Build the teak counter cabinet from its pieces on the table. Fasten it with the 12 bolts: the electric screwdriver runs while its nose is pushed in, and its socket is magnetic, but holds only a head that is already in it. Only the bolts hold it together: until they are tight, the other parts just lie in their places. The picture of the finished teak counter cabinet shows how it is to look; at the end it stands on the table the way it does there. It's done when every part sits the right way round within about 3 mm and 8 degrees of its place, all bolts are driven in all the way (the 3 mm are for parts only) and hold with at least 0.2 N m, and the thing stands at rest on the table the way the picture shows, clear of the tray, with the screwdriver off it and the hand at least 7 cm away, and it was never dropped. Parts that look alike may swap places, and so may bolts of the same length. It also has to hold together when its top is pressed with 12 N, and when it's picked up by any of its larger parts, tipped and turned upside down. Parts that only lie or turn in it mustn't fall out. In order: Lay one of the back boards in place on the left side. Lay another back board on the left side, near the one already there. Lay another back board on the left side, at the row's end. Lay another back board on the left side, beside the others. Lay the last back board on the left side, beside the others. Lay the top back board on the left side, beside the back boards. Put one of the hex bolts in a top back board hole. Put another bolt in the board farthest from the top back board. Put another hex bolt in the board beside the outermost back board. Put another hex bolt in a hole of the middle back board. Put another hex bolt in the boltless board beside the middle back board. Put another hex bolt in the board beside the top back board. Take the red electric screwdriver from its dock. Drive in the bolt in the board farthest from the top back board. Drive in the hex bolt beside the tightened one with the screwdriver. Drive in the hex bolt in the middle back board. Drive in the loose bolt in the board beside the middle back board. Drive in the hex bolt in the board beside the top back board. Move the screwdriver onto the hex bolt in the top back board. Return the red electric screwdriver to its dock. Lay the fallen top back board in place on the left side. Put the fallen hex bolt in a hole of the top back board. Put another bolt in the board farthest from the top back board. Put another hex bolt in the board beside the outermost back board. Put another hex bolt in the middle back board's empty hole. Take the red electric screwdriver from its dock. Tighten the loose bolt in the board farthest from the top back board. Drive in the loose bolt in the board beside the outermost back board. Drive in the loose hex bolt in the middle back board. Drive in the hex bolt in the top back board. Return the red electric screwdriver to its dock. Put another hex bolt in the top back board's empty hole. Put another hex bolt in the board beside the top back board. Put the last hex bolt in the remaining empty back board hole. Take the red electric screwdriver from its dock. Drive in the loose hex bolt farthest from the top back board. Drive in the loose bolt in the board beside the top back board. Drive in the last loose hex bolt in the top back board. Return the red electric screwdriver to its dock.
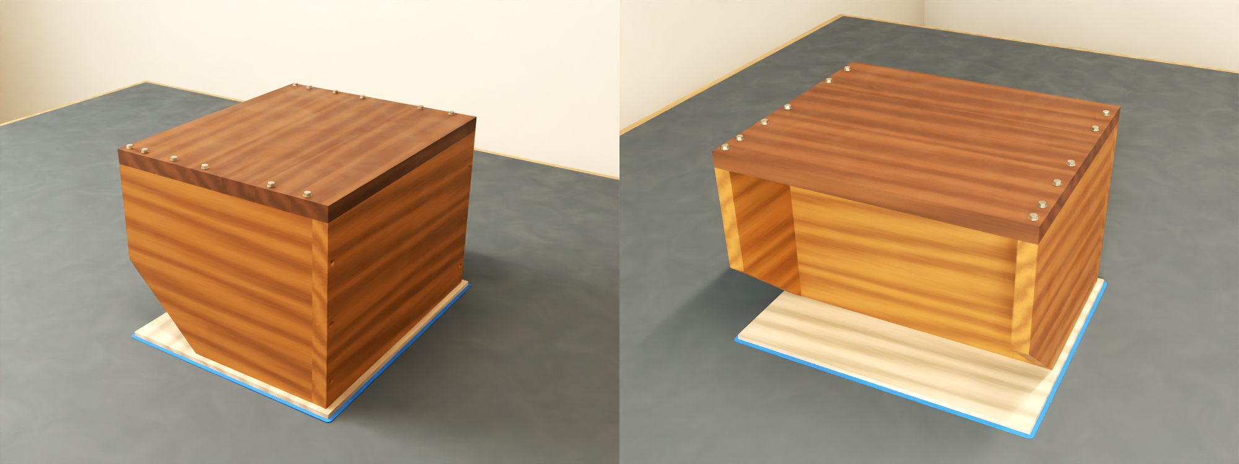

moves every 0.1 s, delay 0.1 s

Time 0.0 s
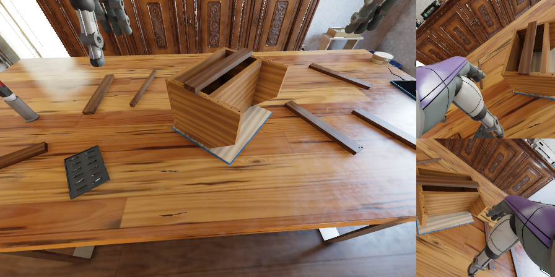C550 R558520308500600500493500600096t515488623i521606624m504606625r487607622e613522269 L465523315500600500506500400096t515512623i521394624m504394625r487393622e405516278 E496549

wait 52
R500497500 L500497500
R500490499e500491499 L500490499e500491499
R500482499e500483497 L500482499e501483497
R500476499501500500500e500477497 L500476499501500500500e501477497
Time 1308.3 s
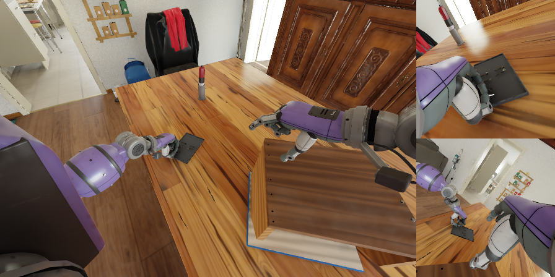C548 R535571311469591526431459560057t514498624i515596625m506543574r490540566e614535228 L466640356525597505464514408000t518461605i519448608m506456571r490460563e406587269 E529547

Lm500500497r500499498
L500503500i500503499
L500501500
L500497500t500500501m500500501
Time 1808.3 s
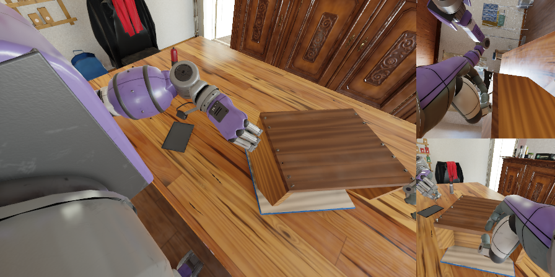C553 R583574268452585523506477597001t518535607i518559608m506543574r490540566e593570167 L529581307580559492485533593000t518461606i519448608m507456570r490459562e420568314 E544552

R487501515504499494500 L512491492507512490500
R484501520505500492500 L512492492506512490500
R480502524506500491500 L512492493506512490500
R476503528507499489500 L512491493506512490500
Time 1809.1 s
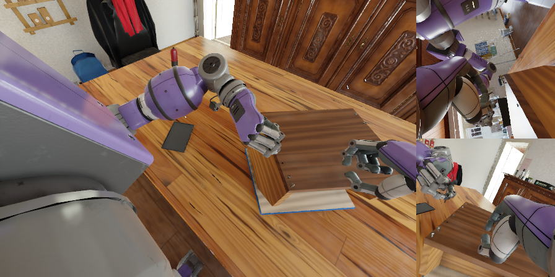C553 R567576289476590536495461592001t518535607i518559608m506543574r490540566e591579185 L540573299589535470527513595000t518461606i519448608m507456570r490459562e441579317 E544552

R479501525507499490500 L509494494504509492500
R483501520505500492500 L508495496503506493500
R487502516504500494500 L506496497502505495500
R491502511503499495500 L504497498501504497500e507498503
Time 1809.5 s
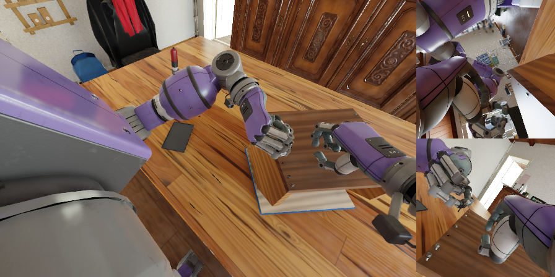C553 R558577300489589545487454588001t518535607i518559608m506543574r490540566e587585197 L544570296588526460540503592000t518461606i519448608m507456570r490459562e449581317 E544552

R494501507502500497500 L503498498501502498500
R496500504501500498500 L501499499501501498500
hold
hold
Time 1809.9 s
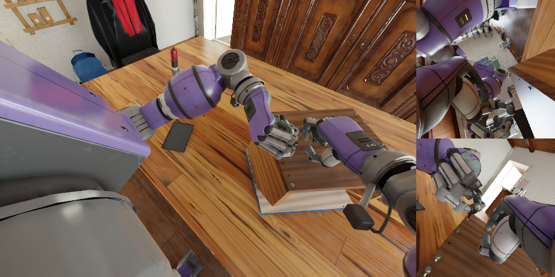C553 R555578304494588548484452586001t518535607i518559608m506543574r490540566e584586201 L546569295587523457544500590000t518461606i519448608m507456570r490459562e452580318 E544552

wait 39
L500501500
L500502500
L500504500r500500501
L500508500m500500501
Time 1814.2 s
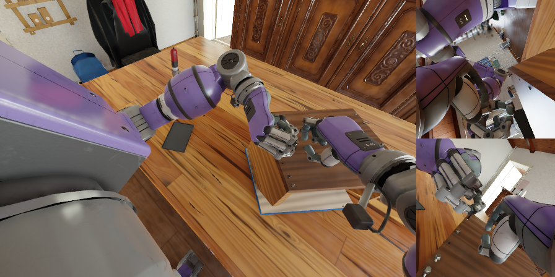C553 R555578304494588548484452586001t518535607i518559608m506543574r490540566e585586201 L546569295587523457544499590000t518461606i519448608m507456570r490459562e452581318 E544552

L500511500
L500513500
L499514500
L499514500
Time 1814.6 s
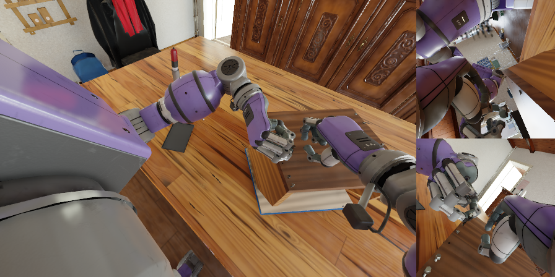C553 R555578304494588548484452586001t518535607i518559608m506543574r490540566e585586201 L546573295587523457544500590000t518461606i519448608m507456571r490459563e451582317 E544552

L500514500
L501513499
L500511499
L500507500
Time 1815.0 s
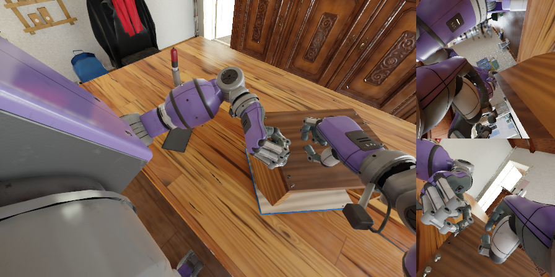C553 R555578304494588548484452586001t518535607i518559608m506543574r490540566e585586201 L546579295587523457544500590000t518461606i519448608m507456571r490459563e450584315 E544552

L500504500
hold
hold
hold
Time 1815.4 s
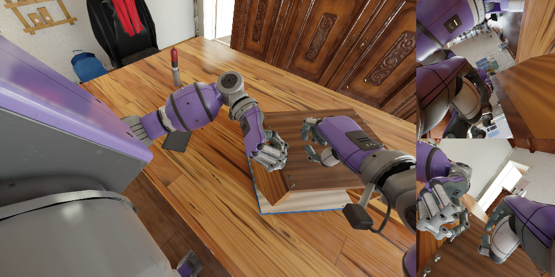C553 R555578304494588548484452586001t518535607i518559608m506543574r490540566e585586201 L546581295587523457544500590000t518461606i519448608m507456571r490459563e450585314 E544552

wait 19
L500501500
hold
L500501500
L500502499
hold
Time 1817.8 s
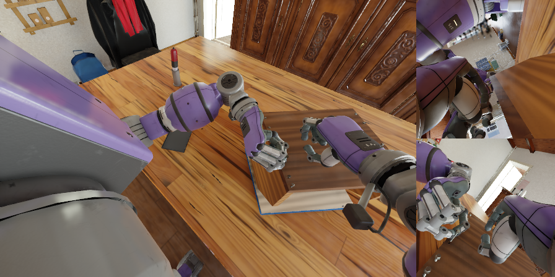C553 R555578304494588548484452586001t518535607i518559608m506543574r490540566e585586201 L546582295587523457544499590000t518461606i519448608m507456571r490459563e450585314 E544552

hold
L500501500
hold
hold
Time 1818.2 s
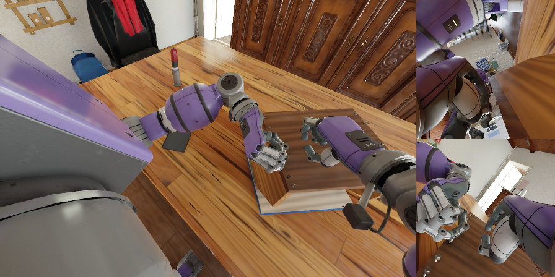C553 R555578304494588548484452586001t518535607i518559608m506543574r490540566e585586201 L546582295587523457544499590000t518461606i519448608m507456571r490459563e450585313 E544552

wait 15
Lt499500500
hold
hold
hold
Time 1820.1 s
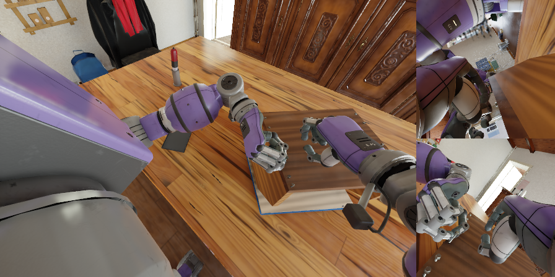C553 R555578304494588548484452586001t518535607i518559608m506543574r490540566e585586201 L546582295587523457544499590000t517461606i519448608m507456571r490459563e450585313 E544552

hold
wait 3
Lt501499500
hold
hold
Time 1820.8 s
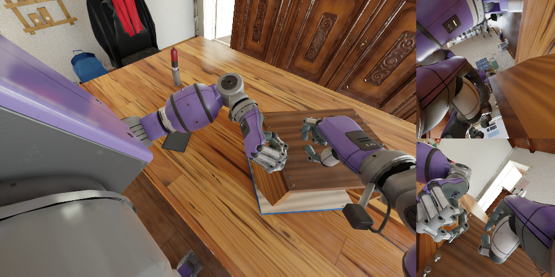C553 R555578304494588548484452586001t518535607i518559608m506543574r490540566e585586201 L546582295587523457544499590000t517461606i519448608m507456571r490459563e450585313 E544552

hold
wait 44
L500501501
L500502501
L500502501
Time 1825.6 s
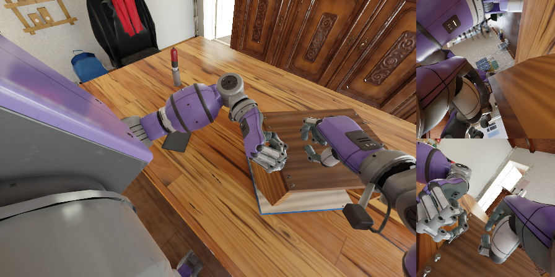C553 R555578304494588548484452586001t518535607i518559608m506543574r490540566e585586201 L546583295587523457544499590000t518461606i519448608m507456571r490459563e450585313 E544552

L500501500
hold
hold
hold
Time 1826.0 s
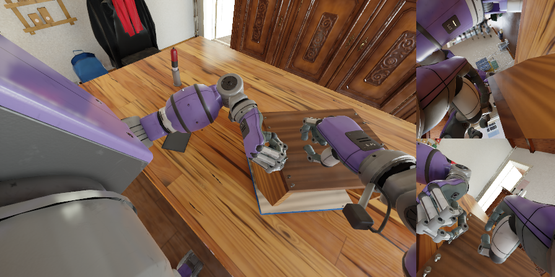C553 R555578304494588548484452586001t518535607i518559608m506543574r490540566e585586201 L546583295587523457544500590000t518461606i519448608m507456571r490459563e450585313 E544552

hold
hold
hold
hold
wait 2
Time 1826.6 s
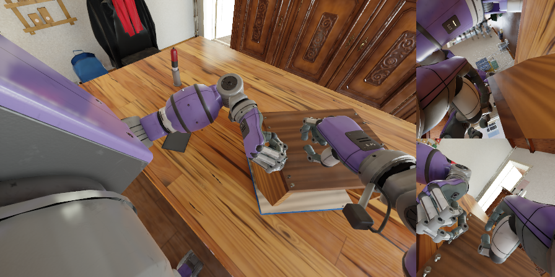C553 R555578304494588548484452586001t518535607i518559608m506543574r490540566e585586201 L546583295587523457544500590000t518461606i519448608m507456571r490459563e450585313 E544552

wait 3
L500501500
L500502500
Lt500501500i500499500
Lt500502500i500498500
Lt500503500i500497500
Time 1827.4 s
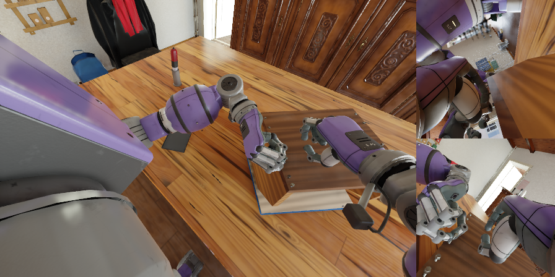C553 R555578304494588548484452586001t518535607i518559608m506543574r490540566e585586201 L546584295587523457544499590000t518461606i519448608m507456571r490459563e450585313 E544552

Lt500504500i499494500m500500501r500500501
Lm500500502r500500502
Lm500500503
Lr500500502
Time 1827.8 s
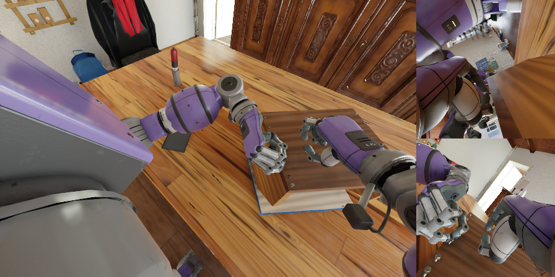C553 R555578304494588548484452586001t518535607i518559608m506543574r490540566e585586201 L546584295587523457544500590001t518465606i519442608m507456572r490459564e450585313 E544552

hold
L499500500
L498500501
L496500502
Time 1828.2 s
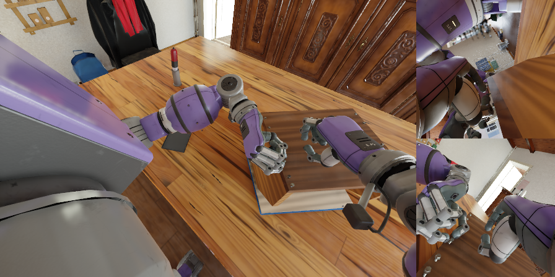C553 R555578304494588548484452586001t518535607i518559608m506543574r490540566e585586201 L545584295587523457544500590002t518466606i518441608m507456574r490459566e450585313 E544552

L494499503
L494497503
L495495502
L496492501
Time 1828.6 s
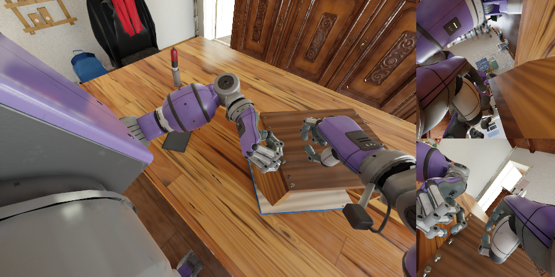C553 R555578304494588548484452586001t518535607i518559608m506543574r490540566e585586201 L543583296587523457544499590002t518466606i518441608m507456574r490459566e448585313 E544552

L498486501
L499481501e500492508
L499477501
L500478501
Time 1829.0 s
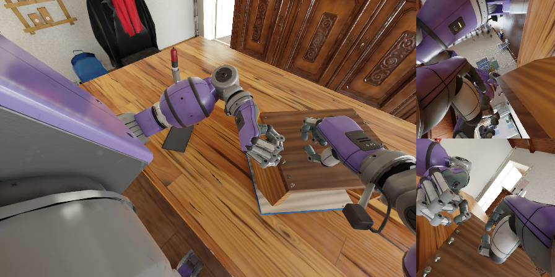C553 R555578304494588548484452586001t518535607i518559608m506543574r490540566e585586201 L542577297587523457544499590002t518466606i518441608m507456574r490459566e447582315 E544552

L500481500
L500487500
L500494500
hold
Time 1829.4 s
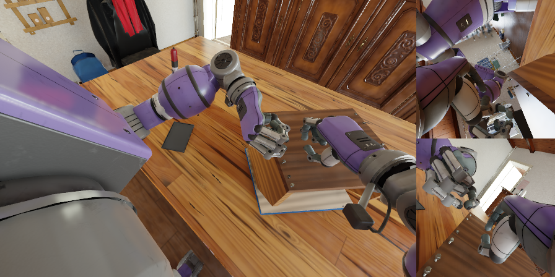C553 R555578304494588548484452586001t518535607i518559608m506543574r490540566e585586201 L542569297587523457544499590002t518466606i518441608m507456574r490459566e448580318 E544552

hold
hold
L500500500
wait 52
R504500499500501502500 L500500502500498501500
R511498497498502505500 L500499507500495503500
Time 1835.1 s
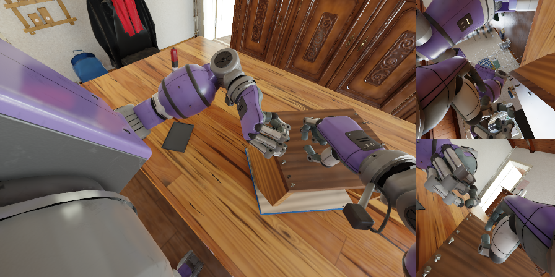C553 R556578304493588548484452586001t518535607i518559608m506543574r490540566e585586201 L542569297587523457544500590002t518466606i518441608m507456574r490459566e448580318 E544552

R521495494496504508500 L499498514501490505500
R534493491495506513500 L498497522502483508500
R543492487494507516500 L498497526502479510500
R544491486493508516500 L498497527501478510500e477481505
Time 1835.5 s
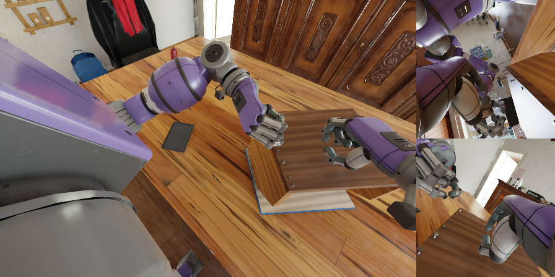C553 R567575301483589543498456590001t518535607i518559608m506543574r490540566e588583197 L542568305591532476525501597002t518466606i518441608m507456574r490459566e443577319 E544552

R544490484493509514500 L498497527499478510500
R545490481493510511500 L498497528498477509500
R545491479494511509500 L498497527496476508500
R545491478495511506500 L497497526495476507500
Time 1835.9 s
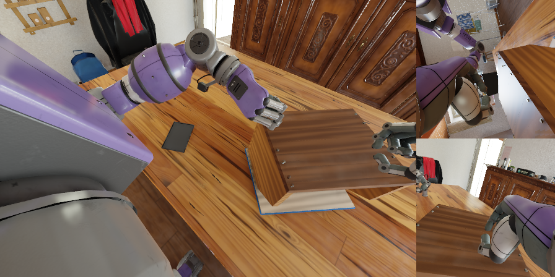C553 R586571293471588537519467592001t518535607i518559608m506543574r490540566e594577190 L541568318589546506491505599002t518466606i518441608m507456574r490459566e434569321 E544552

R544492476495511503500 L497497527494476507500
R543492473496512500500 L497498527493475506500e483479502
R541493472497513498500 L497498526492475504500
R540494470498513496500 L496497525491476503500
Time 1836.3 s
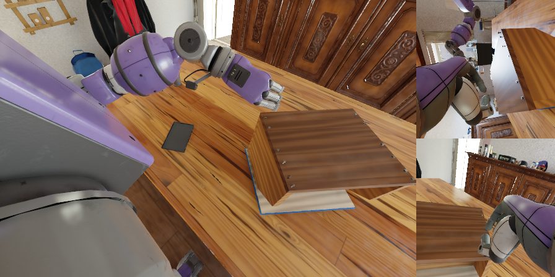C553 R605568282474589537536473589001t518535607i518559608m506543574r490540566e597571181 L539567331576556532454512588002t518466606i518441608m507456574r490459566e426562321 E544552

R537494470499513494500 L496497524490477502500
R535495471500513492500 L496498523490478501500
R534495470501513490500e493494472 L496498522489479500500
R533495468503514488500 L495497522488478499500
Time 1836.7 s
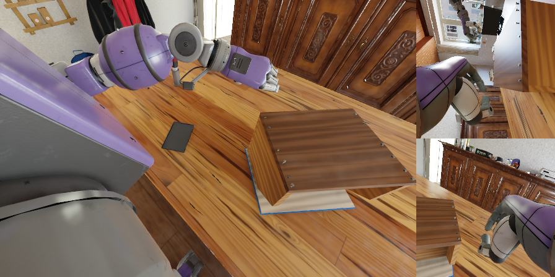C553 R622565269490591540550470581001t518535607i518559608m506543574r490540566e597565168 L537566342561564546427522565002t518466606i518441608m507456574r490459566e421554322 E544552

R533495466504515486500 L494497523487477498500
R532496466505515486500 L493497523487477497500
R527497471504512488500 L492497522486478496500
R519499479503509491500 L492497522486479494500
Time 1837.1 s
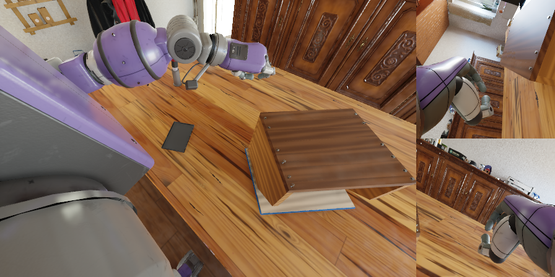C553 R638563254518587545559454566001t518535607i518559608m506543574r490540566e591564155 L534565353547572551412535532002t518466606i518441608m507456574r490459566e420552321 E544552

R512500488502506494500 L491497521486479494500
R505501495 L489498520484479493500
L488497520484480492500
R500500500 L487498519484481491500
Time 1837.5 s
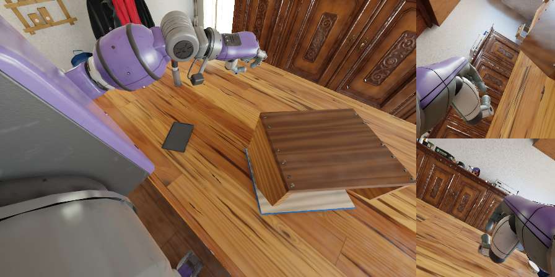C553 R642563250527585546560448561001t518535607i518559608m506543574r490540566e586567151 L529564361540579546412547495002t518466606i518441608m507456574r490459566e420557319 E544552

L487498517484482491500
L487498515485484491500
L486497514485485491500
L484498513485485490500
